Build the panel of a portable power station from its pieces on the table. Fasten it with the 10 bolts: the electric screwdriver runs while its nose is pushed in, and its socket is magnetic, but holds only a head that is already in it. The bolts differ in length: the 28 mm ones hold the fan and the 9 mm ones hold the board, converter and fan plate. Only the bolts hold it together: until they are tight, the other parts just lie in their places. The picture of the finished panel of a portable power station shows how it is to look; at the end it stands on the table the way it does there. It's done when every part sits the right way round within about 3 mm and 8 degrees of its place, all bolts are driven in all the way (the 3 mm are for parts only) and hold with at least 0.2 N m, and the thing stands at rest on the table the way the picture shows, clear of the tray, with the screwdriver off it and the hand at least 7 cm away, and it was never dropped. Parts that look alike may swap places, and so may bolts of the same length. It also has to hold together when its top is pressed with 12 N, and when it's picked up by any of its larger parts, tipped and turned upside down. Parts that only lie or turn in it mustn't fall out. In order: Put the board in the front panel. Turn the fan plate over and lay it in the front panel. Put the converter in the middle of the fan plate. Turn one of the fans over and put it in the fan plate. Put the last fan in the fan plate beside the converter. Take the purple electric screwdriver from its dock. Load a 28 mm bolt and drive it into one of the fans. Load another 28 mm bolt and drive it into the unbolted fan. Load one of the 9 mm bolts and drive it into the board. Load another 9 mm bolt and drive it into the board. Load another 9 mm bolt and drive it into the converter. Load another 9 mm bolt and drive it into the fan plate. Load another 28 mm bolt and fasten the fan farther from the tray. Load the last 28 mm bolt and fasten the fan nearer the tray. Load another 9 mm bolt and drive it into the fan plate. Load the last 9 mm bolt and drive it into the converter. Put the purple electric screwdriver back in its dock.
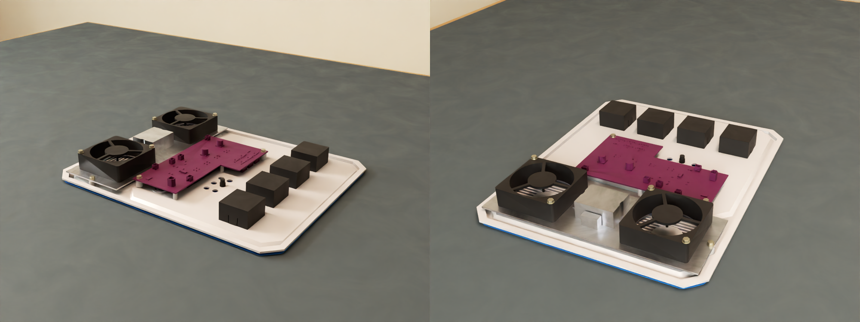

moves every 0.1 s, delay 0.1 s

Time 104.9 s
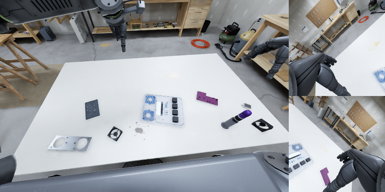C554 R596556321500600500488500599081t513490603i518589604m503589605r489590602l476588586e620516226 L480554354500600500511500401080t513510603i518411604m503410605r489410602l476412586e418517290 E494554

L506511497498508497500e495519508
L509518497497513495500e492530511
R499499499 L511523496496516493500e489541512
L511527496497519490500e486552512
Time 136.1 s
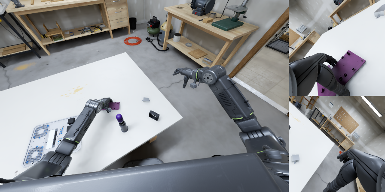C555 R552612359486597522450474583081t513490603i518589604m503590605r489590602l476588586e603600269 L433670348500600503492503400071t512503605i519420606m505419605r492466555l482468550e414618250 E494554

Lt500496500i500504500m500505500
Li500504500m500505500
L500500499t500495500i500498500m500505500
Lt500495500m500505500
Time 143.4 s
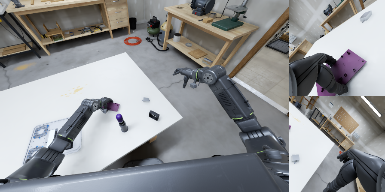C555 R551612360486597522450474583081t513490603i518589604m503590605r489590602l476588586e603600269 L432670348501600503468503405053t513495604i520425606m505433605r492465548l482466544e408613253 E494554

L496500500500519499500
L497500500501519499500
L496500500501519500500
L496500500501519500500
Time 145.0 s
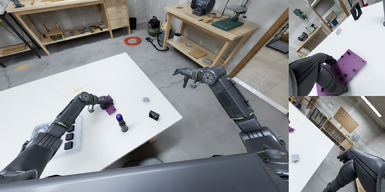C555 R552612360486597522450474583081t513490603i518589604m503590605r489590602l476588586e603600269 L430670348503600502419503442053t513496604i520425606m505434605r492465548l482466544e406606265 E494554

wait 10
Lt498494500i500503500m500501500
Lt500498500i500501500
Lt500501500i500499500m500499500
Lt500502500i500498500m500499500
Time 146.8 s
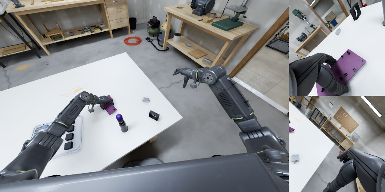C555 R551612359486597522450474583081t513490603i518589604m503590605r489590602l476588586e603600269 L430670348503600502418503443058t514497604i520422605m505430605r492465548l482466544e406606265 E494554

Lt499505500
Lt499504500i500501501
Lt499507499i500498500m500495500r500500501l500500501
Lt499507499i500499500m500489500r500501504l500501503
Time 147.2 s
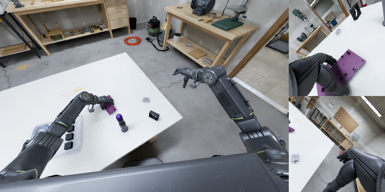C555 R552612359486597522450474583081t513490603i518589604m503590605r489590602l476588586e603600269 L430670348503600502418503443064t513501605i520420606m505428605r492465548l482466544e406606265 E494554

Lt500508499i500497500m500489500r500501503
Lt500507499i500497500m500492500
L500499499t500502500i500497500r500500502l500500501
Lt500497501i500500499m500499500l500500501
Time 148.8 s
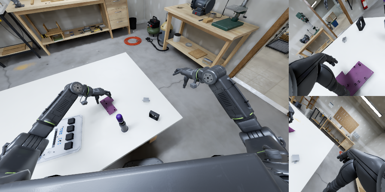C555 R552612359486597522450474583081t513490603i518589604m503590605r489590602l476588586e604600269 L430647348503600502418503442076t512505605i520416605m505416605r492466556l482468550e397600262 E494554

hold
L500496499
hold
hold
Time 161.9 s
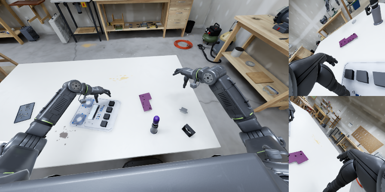C555 R554613357487597522451474583081t513490603i518589604m503590605r490584603l476586587e605601266 L432646347503600502418503443076t512505605i520416605m505416605r492466556l482468550e398600262 E494554

Rr502455458l506448471
Rr502476459l504465461
Rr500495476l501490468
Rr500500491l500500486
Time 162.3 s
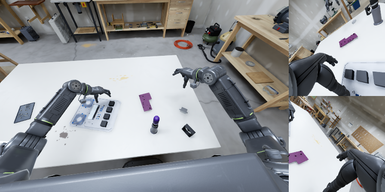C555 R554613357487597522451474583081t513490603i520589604m505590605r491533561l482531559e605601266 L432646347503600502418503443076t512505605i520416605m505416605r492466556l482468550e398600262 E494554

hold
hold
Rl501500499
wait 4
R497501499500499500500 L500495499
R489506499499495499500 L499484499500499500500
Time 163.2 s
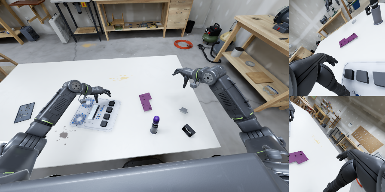C555 R554613357487597522451474583081t513489603i520589604m505590605r491533556l482532550e605601266 L432646347503600502418503443076t512505605i520416605m505416605r492466556l482468550e398600262 E494554

R478513500499489497500 L498470498501497499500
R466520500498484496500 L496458497503491498500
R457525501497479495500t500501500i500499500m500499500 L494453496505485497500
R451528500496477494500 L491455495506480496500
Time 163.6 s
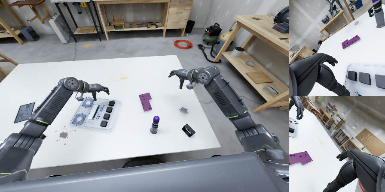C555 R547618358487597519441477578081t513489603i520589604m505589605r491533556l482532550e603602269 L432637347504600503421505440076t512505605i520416605m505416605r492466556l482468550e396598261 E494554

R449529501496476494500 L490461495506478495500
R448530501497475494500 L489466495507477494500
R448530501497475494500m500499500 L489469495507476494500
R448530500497475494500 L489471495507476494500
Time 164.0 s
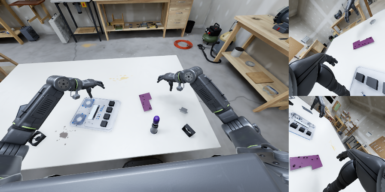C555 R532627358490599511422485561081t513490603i520588604m505589605r491533556l482532550e595604277 L429625346507599511437513423076t512505605i520416605m505416605r492466556l482468550e390595255 E494554

R448529500497475494500t500501501i500499501 L490472495507477494500
R448530500497475494500 L491476495507480495500
R449531501497475494500m500499500 L493479496506483496500
R451536501497477494500 L495484497504487497500
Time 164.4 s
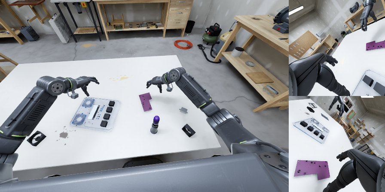C555 R516637359494600506408492538081t513491604i520588605m505588605r491533556l482532550e583605286 L426617345509598520458522412076t512505605i520416605m505416605r492466556l482468550e387594248 E494554

R457541501497479494500 L496488497503491498500
R468543500498485496500
R480541500499490498500
R490535499500495499500
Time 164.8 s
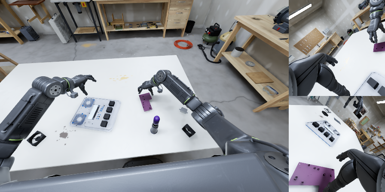C555 R504649359499600501402499518081t513492604i520587605m505587605r491533556l482532550e568604294 L424613345509597524467526409076t512505605i520416605m505416605r492466556l482468550e386594245 E494554

R496526498
R499516498
hold
hold
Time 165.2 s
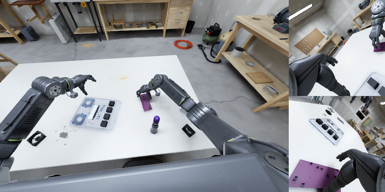C555 R502658359499600501401499515081t513492604i520587605m505587605r491533556l482532550e562605294 L424613345509597525468526409076t512505605i520416605m505416605r492466556l482468550e386594245 E494554

hold
hold
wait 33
R501505500
R502515501
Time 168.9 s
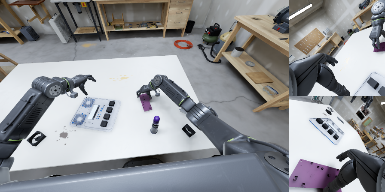C555 R502658359499600501401499515081t513492604i520587605m505587605r491533556l482532550e562605294 L424613345509597525468526409076t512505605i520416605m505416605r492466556l482468550e386594245 E494554

R502525502500501499500
R503529502
R503527501
R502520500
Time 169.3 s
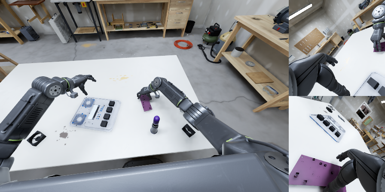C555 R502665360500600501401500516081t513492604i520587605m505587605r491533556l482532550e559605294 L424613345509597525468526409076t512505605i520416605m505416605r492466556l482468550e386594245 E494554

R502514499
R501509499
R501506499
hold
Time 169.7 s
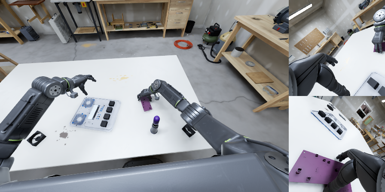C555 R502670360500600501401500516081t513492604i520587605m505587605r491533556l482532550e556605294 L424613345509597525468526409076t512505605i520416605m505416605r492466556l482468550e386594245 E494554

hold
R501500499
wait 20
R501500499
R501501499
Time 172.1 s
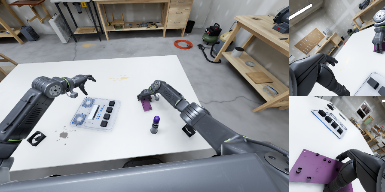C555 R502671360500600501401500516081t513492604i520587605m505587605r491533556l482532550e556605294 L424613345509597525468526409076t512505605i520416605m505416605r492466556l482468550e386594245 E494554

R501501499
R501501499
R501501499
R501501499
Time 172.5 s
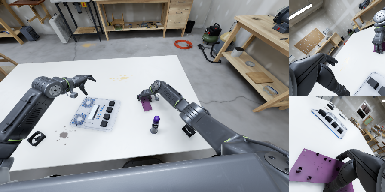C555 R503672360500600501401500516081t513492604i520587605m505587605r491533556l482532550e555605294 L424613345509597525468526409076t512505605i520416605m505416605r492466556l482468550e386594245 E494554

R501499499
hold
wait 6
R501498498
hold
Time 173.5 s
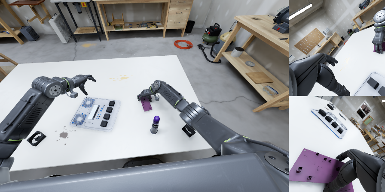C555 R503672360500600501401500516081t513492604i520587605m505587605r491533556l482532550e555605294 L424613345509597525468526409076t512505605i520416605m505416605r492466556l482468550e386594245 E494554

hold
hold
R501499499
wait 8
Rt500502500m500499500
Rt500507500i500496500m500495500
hold
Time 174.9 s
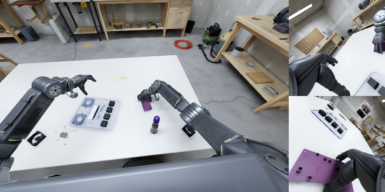C555 R503671360500600501401500516081t513492604i520587605m505587605r491533556l482532550e556605294 L424613345509597525468526409076t512505605i520416605m505416605r492466556l482468550e386594245 E494554

Rt500506500i500496500m500495500
Rt500507500i500496500m500501500
Rt500502501i500495500m500501500
Ri500495500
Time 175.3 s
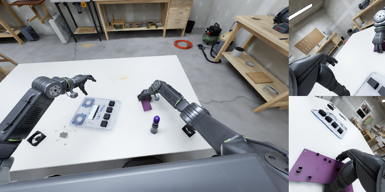C555 R503671360500600501401500516071t513499604i519582605m505583605r491533556l482532550e556605294 L424613345509597525468526409076t512505605i520416605m505416605r492466556l482468550e386594245 E494554

Ri500496500
Rt500504500i501500500m500498500
Rt500509500i500498500m500496500r500501498l500501499
Rt500512500i500497500m500495500r501500497l501500498
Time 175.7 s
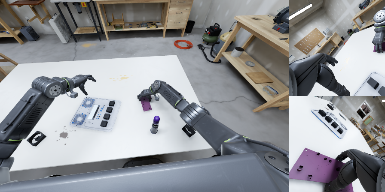C555 R503671360500600501401500516069t513500605i520578605m505585605r491533556l482532550e556605294 L424613345509597525468526409076t512505605i520416605m505416605r492466556l482468550e386594245 E494554

Rt500509501i499495501
Rt501509500i499493500m500493500r500500498l501500498
Ri499492500r500500498l500500498
Rt501509500i500493500r500500498l500500498
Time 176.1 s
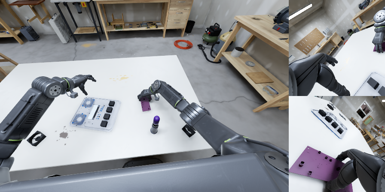C555 R503671360500600501401500516063t513503605i519577605m505582605r492534553l483533548e556605294 L424613345509597525468526409076t512505605i520416605m505416605r492466556l482468550e386594245 E494554

Rm500498501r500500498l500500498
Rt500509500r500500498l500500498
Rr500500498
Rm500498500r500500498l500501498
Rr500501498
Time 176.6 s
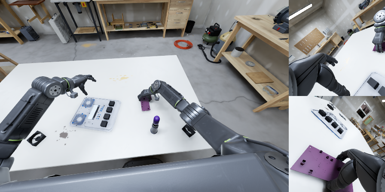C555 R503671360500600501401500516061t513504605i520576605m505580606r492533550l482533545e556605294 L424613345509597525468526409076t512505605i520416605m505416605r492466556l482468550e386594245 E494554

hold
Rl500501499
Rr499501499
Rt501508500
Rl500501499
Rr500501499
hold
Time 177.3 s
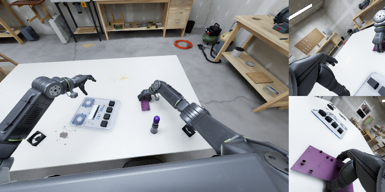C555 R503671360500600501401500516061t513504605i520576605m505579606r491535547l482535543e556605294 L424613345509597525468526409076t512505605i520416605m505416605r492466556l482468550e386594245 E494554

Rr500501499
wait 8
Ri499494501
hold
hold
hold
hold
hold
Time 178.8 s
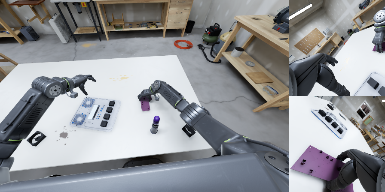C555 R503671360500600501401500516061t513504605i519576606m505579606r491536547l482535543e556605294 L424613345509597525468526409076t512505605i520416605m505416605r492466556l482468550e386594245 E494554

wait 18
R501497499
R501490499
R501480499
R501466497500501500500
R501455494500502500500
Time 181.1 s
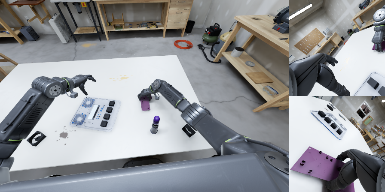C555 R503668360500600501401500516061t513504605i519576606m505579606r491536547l482535543e557605294 L424613345509597525468526409076t512505605i520416605m505416605r492466556l482468550e386594245 E494554

R502450482500506499500
R503452468500511497500
R504462459500515496500
R504472456500516496500
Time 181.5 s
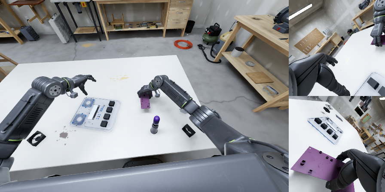C555 R503654355503600502403502523061t513504605i519576606m505579606r491536547l482535543e566606291 L424613345509597524468526409076t512505605i520416605m505416605r492466556l482468550e386594245 E494554

R504482461500514497500
R503489469500511498500
R503494480
R502496489499504499500
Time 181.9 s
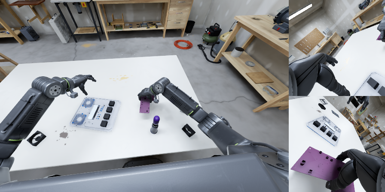C555 R504648344506600502407505537061t513505605i519576606m505579606r491536547l482535543e575610284 L424613345509597525468526409076t512505605i520416605m505416605r492466556l482468550e386594245 E494554

R501498495
hold
hold
hold
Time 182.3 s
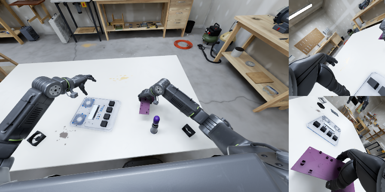C555 R504648342507600500408506539061t513505605i519576606m505579606r491536547l482535543e576611283 L424613345509597525468526409076t512505605i520416605m505416605r492466556l482468550e386594245 E494554

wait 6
R501496499
R501486499
R501473499t500508500e507487512
R501462499e513478519
R500457499m500499499e517470524
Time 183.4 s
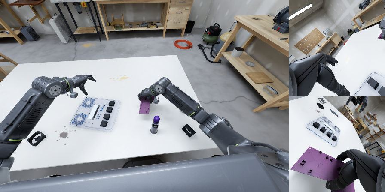C555 R504645342507600501408506539061t513505605i519576606m505579606r491536547l482535543e577610284 L424613345509597525468526409076t512505605i520416605m505416605r492466556l482468550e386594245 E494554

R501459499e516469524
R501464498e514471521
R501472498m500499500
R501478498e507482512
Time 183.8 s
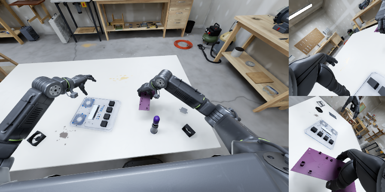C555 R504632342507600501408506539061t512505605i519576606m505579605r491536547l482535543e582601291 L424613345509597525468526409076t512505605i520416605m505416605r492466556l482468550e386594245 E494554

hold
Rt501508500
hold
hold
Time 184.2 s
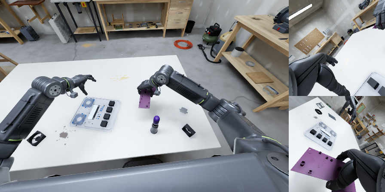C555 R504627342507600501408506539061t512505604i519576606m505579605r491536547l482535543e583597293 L424613345509597525468526409076t512505605i520416605m505416605r492466556l482468550e386594245 E494554

hold
hold
hold
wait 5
B500505500
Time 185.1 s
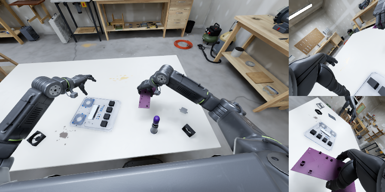C555 R504627342507600500408506539060t513505604i519576606m505579605r491536547l482535543e584596294 L424613345509597525468526409076t512505605i520416605m505416605r492466556l482468550e386594245 E494554

B500514500
B500524500
B500533500
B500541500
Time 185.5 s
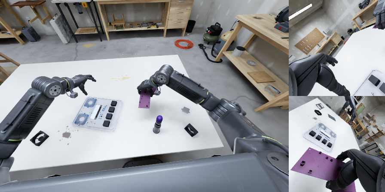C555 R500626347507600500408506538060t513505604i519576606m505579605r491536547l482535543e581596299 L421612349508597525469526409076t512505605i520416605m505416605r492466556l482468550e384593249 E494554

B500549500
B500555500
B500560500
B500564500
